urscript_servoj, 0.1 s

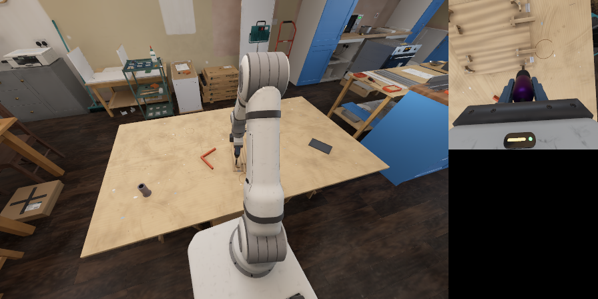R joints 15 32 113 -4 35 -83, 527 -134 177, -1 -3 -100, -94 33 0, 35. Torso joints 554. Base. Head -19 48. Camera -1 125 824, 63 -21 -74, -32 -95 0
servoj([0.2606, 0.5607, 1.9760, -0.0660, 0.6110, -1.4452])
rq_move(174)
set_torso([0.554])
set_base([0.000, 0.000, 0.0000])
set_head([-0.3237, 0.8364])

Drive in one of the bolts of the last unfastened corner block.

servoj([0.2605, 0.5624, 1.9788, -0.0662, 0.6060, -1.4447])
rq_move(254)
set_base([0.000, 0.000, 0.0005])
set_head([-0.3208, 0.8364])
